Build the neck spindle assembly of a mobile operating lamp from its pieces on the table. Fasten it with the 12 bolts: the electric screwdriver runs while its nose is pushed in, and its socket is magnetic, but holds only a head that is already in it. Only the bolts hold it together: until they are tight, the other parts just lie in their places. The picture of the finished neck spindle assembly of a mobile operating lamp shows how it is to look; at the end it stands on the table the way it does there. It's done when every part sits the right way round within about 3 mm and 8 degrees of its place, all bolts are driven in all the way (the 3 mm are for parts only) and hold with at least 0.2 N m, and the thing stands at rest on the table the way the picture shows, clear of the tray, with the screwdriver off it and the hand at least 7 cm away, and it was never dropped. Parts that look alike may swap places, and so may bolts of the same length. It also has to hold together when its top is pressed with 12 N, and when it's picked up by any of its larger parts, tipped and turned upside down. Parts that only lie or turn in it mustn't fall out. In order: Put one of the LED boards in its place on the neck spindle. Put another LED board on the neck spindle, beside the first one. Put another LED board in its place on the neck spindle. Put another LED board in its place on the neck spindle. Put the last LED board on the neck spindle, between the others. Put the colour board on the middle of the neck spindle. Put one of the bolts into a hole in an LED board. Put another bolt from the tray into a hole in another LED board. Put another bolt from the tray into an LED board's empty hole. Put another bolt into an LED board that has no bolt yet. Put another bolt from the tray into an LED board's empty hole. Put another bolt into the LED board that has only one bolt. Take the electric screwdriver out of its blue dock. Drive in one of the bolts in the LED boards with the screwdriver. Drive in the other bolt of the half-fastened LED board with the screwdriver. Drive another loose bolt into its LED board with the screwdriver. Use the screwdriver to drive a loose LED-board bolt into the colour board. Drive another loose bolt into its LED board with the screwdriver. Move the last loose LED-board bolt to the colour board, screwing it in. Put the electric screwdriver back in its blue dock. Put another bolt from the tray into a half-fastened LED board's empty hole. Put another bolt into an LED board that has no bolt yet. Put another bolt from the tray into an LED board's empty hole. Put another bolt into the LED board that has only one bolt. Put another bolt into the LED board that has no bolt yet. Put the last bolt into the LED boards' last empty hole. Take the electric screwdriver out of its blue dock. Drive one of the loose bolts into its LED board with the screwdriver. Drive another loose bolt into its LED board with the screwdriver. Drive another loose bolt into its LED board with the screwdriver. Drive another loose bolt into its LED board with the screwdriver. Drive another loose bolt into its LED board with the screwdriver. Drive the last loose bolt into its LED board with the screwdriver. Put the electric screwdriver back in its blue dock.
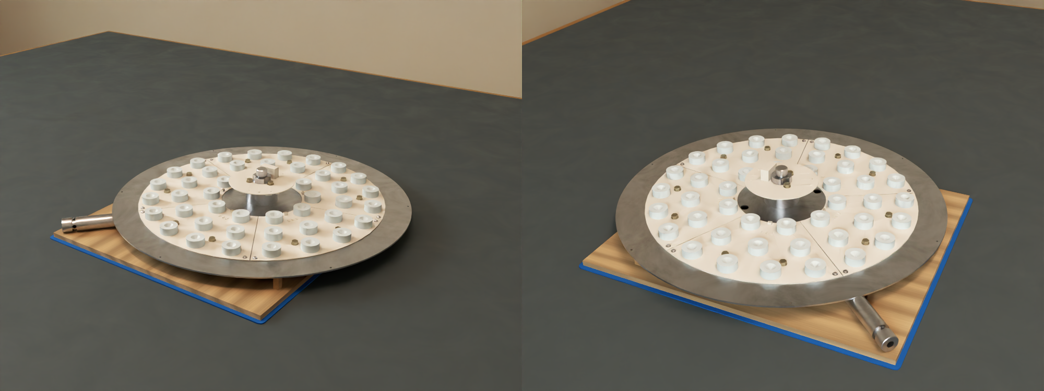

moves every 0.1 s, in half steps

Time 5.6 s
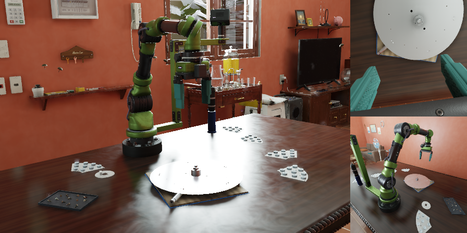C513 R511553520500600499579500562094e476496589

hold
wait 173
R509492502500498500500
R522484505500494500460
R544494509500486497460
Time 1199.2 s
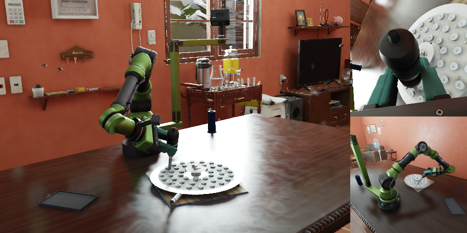C513 R496585522573547549511563423036e473519559

hold
R499502502500498500500
hold
hold
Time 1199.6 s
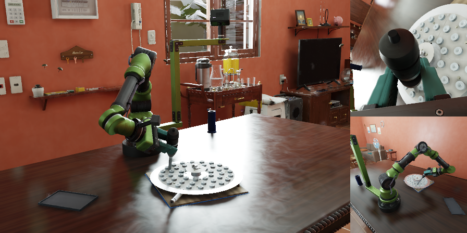C513 R496585522573547549511563423036e472519559

hold
hold
hold
hold
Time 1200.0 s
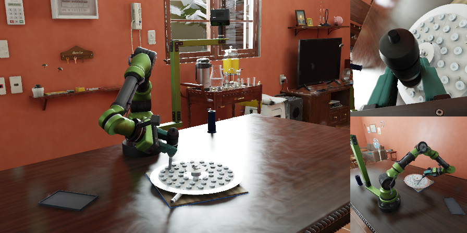C513 R496585522573547549511563423036e472519559

hold
hold
hold
hold
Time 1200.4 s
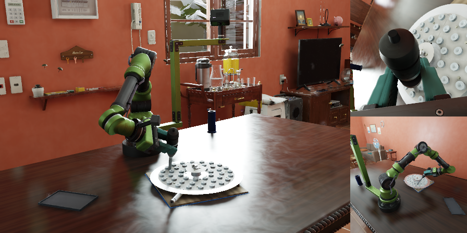C513 R496585522573547549511563423036e472519559

hold
hold
hold
hold
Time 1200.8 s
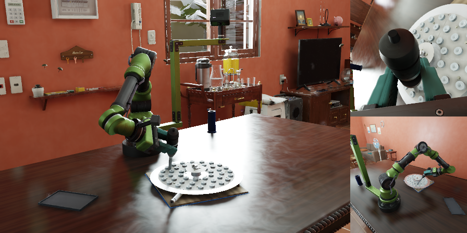C513 R496585522574547549511563423036e472519559

hold
hold
hold
hold
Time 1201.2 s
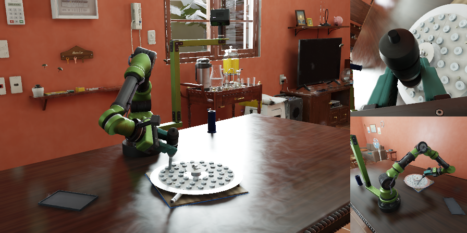C513 R496585522574547549511563423036e472519559

hold
hold
hold
hold
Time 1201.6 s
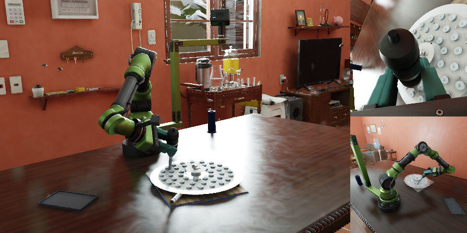C513 R496585522574547549511563423036e472519559

hold
hold
hold
hold
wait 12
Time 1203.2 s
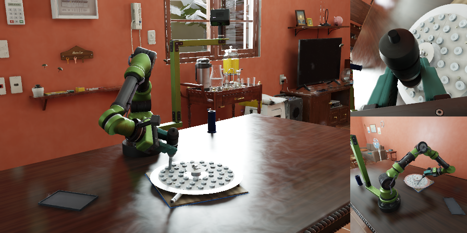C513 R496585522574547549511563423036e472519559

hold
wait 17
R498500503
hold
R496502502
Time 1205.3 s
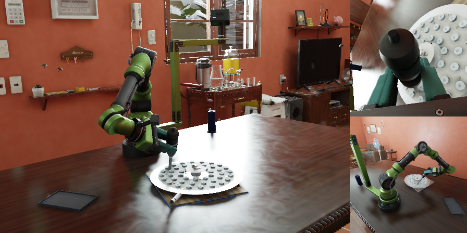C513 R495584522574547549511563423036e472519559

R496504502
hold
R496504505
hold
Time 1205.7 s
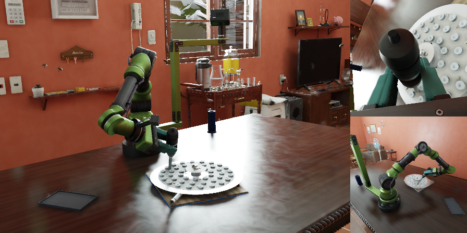C513 R495585523574546549511563423036e472519559

hold
R499502502
R502500501
hold
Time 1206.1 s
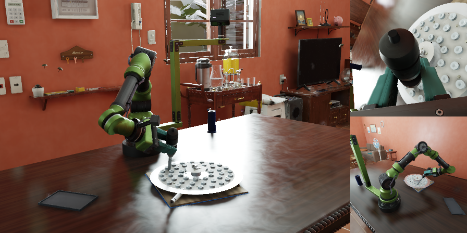C513 R495585523573547549511563423036e472519559

R502500501
hold
hold
hold
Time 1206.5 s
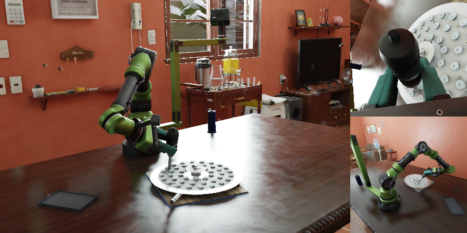C513 R495585523573547549511563423036e472519559

hold
hold
hold
hold
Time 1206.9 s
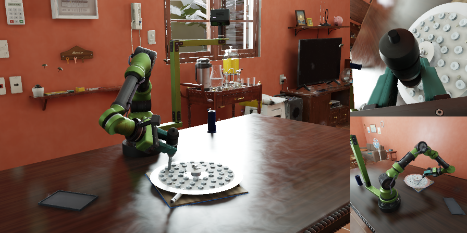C513 R495585523573547549511563423036e472519559

hold
hold
hold
hold
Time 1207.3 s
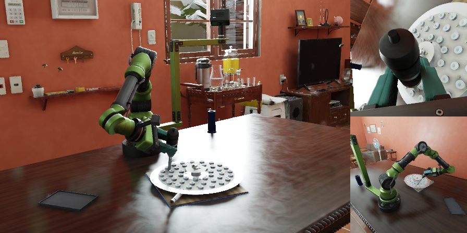C513 R495585523573547549511563423036e472519559

hold
hold
hold
hold
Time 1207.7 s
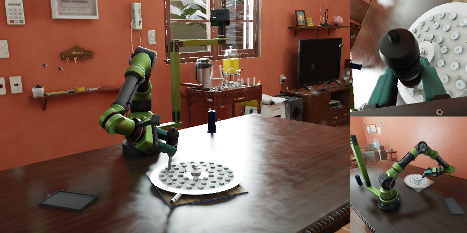C513 R495585523573547549511563423036e472519559

hold
hold
hold
hold
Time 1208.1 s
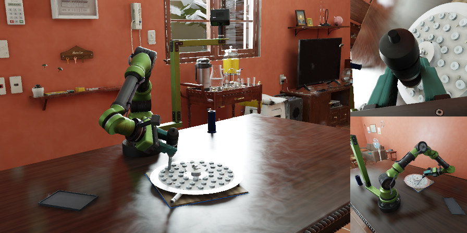C513 R495585523573547549511563423036e472519559

hold
hold
hold
hold
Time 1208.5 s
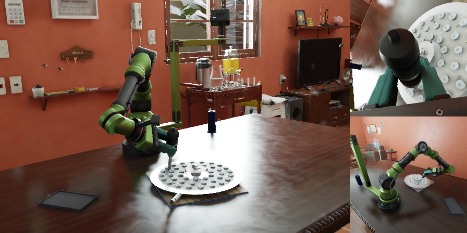C513 R495585523573547549511563423036e472519559

hold
hold
hold
hold
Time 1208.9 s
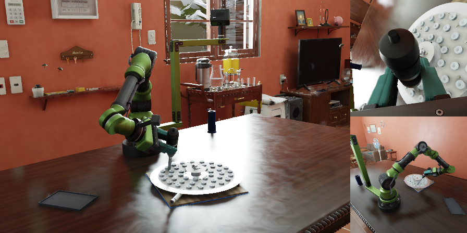C513 R495585523573547549511563423036e472519559

hold
hold
hold
hold
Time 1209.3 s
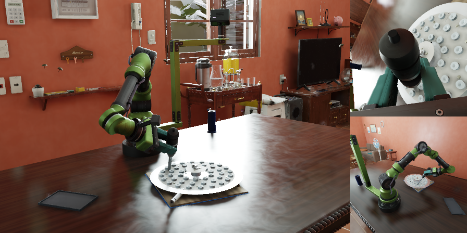C513 R495585523573547549511563423036e472519559

hold
hold
hold
hold
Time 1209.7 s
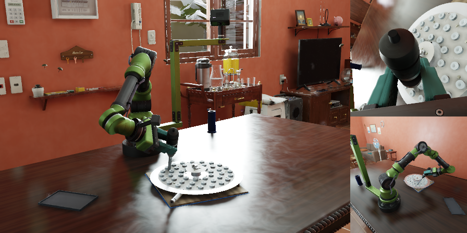C513 R495585523573547549511563423036e472519559

hold
hold
hold
hold
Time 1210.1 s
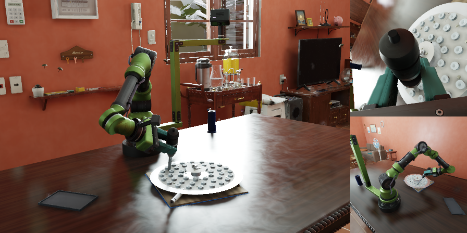C513 R495585523573547549511563423036e472519559

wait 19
R500498500
R498496499
R500494497
R500494497
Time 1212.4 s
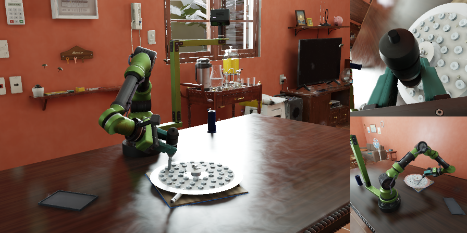C513 R495584522573547549511563423036e472519559

R500494497
R500494497
R501492496
R499490494
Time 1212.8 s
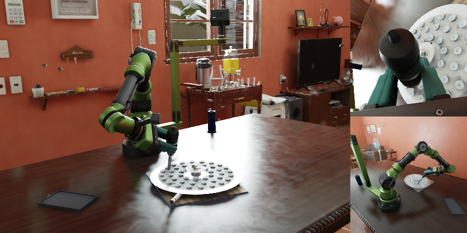C513 R495584522573547550511563423036e472519559

R499490492
R499490492
R501490493
R501492493
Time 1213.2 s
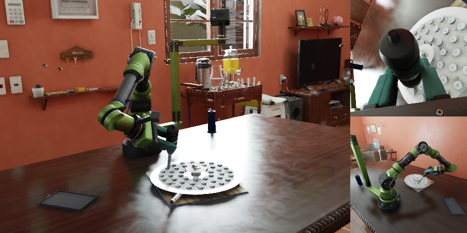C513 R495581520573547550511563423036e471519559

R501494496
R501496498
hold
hold
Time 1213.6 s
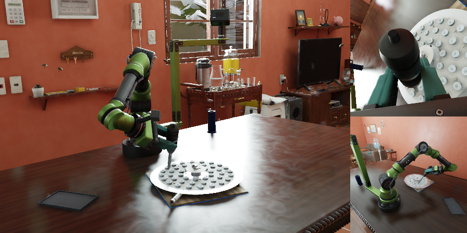C513 R495581519573547550511563423036e471519558

hold
hold
hold
hold
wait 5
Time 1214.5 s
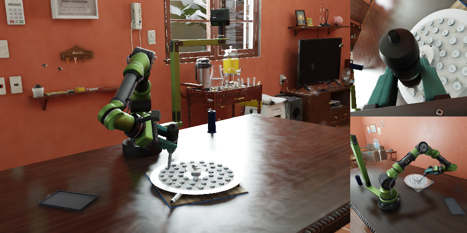C513 R495581519573547550511563423036e471519558

hold
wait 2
R499496502498500499500
R498488509495498496500
R499480517491494495500
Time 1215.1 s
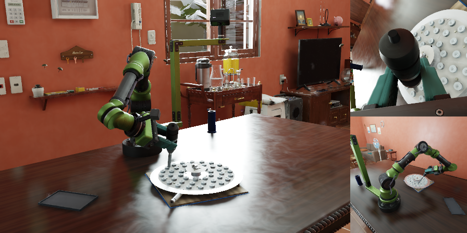C513 R495580520573548549512561422036e471518559

R499478524484490495500
R498478534479488491500
R496478540475486490500
R497480543473484489500
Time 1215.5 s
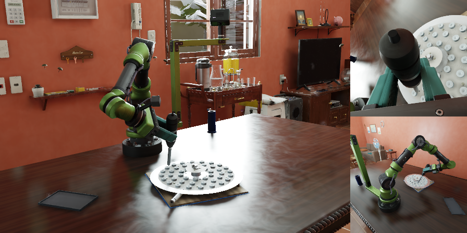C513 R495575527572551547522547415036e471509567

R497484546473482489500
R499486547473482489500
R498486544473482489500
R498488544475482490500
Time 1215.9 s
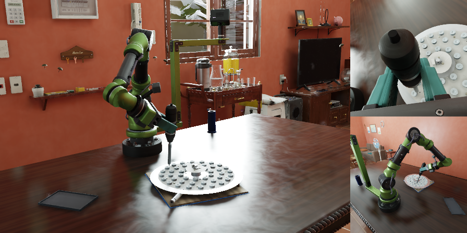C513 R494572538570556545537526411036e469501577

R499492543473482492500
R499494540475482490500
R498498534479484491500
R496502528484488495500
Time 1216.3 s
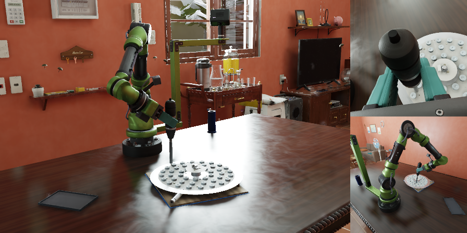C513 R494572546568560543550506413036e468496586

R498506522488490496500
R500506513494494498500
hold
R499500502500500500500
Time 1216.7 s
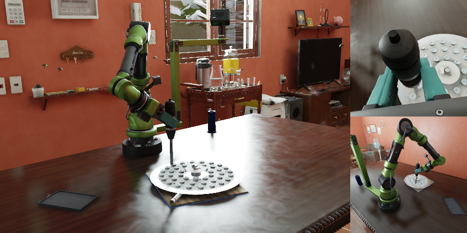C513 R494573550567561543554500416036e467495589

hold
hold
hold
hold
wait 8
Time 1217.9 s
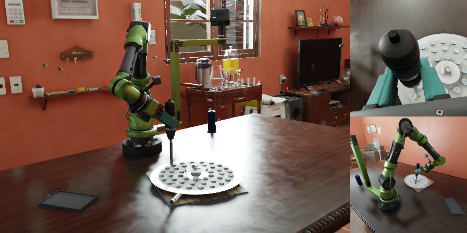C513 R494573550567561543554500416036e467495589

hold
hold
hold
hold
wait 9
